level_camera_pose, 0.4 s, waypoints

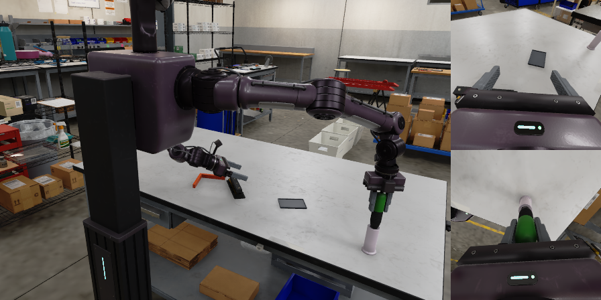R 514 545 943, 0 100 0, 100 0 -5, 34. L 79 579 1279, 91 38 18, 19 0 -98, 105. Base. Camera 719, 1 35 94, 100 -2 0
R628636486500600500600500495034 L520645570591538518519500402105 B500500500

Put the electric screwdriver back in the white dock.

R628638486500600500600500495018
